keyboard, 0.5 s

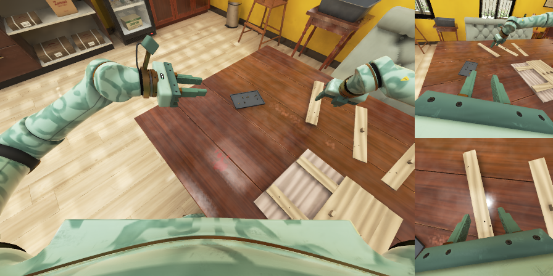R 499 420 421, 24 87 43, 88 0 -48, 62. L -22 269 326, 88 34 33, 31 12 -94, 34. Base. Head 0 60. Camera 499, 0 87 50, 100 0 0

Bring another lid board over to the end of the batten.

R> a1 f12 w8
